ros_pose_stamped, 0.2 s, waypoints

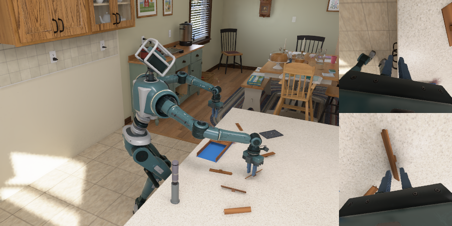R 407 -662 38, 0 -1 -100, 26 -97 1, 24. L 551 28 88, -1 0 -100, 45 -89 0, 17. Base. Camera -510 -1784 985, 32 86 -39, 94 -35 0
right_pose: {position: {x: 0.4071, y: -0.6621, z: 0.0384}, orientation: {x: 0.991, y: 0.131, z: 0.000, w: 0.003}}
right_gripper: {position: 0.0240}
left_pose: {position: {x: 0.5510, y: 0.0275, z: 0.0885}, orientation: {x: 0.973, y: 0.230, z: -0.004, w: 0.001}}
left_gripper: {position: 0.0168}
base: {forward: 0.0000, left: 0.0000, turn_left: 0.000}

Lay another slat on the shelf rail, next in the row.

right_pose: {position: {x: 0.4071, y: -0.6621, z: 0.0254}, orientation: {x: 0.991, y: 0.131, z: 0.001, w: 0.003}}
left_pose: {position: {x: 0.5511, y: 0.0274, z: 0.0878}, orientation: {x: 0.973, y: 0.230, z: -0.001, w: -0.001}}
base: {forward: 0.0001, left: -0.0003, turn_left: 0.001}
